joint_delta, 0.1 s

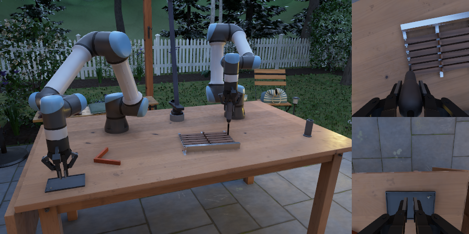R joints -36 30 93 123 90 -35, 656 -692 80, 0 1 -100, -2 -100 -1, 11. L joints 17 -12 126 116 90 -3, 379 183 183, 3 1 -100, -34 -94 -2, 34. Camera 1639 -570 612, -90 31 -32, 32 95 1

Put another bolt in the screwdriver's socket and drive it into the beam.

L499500506510497499490
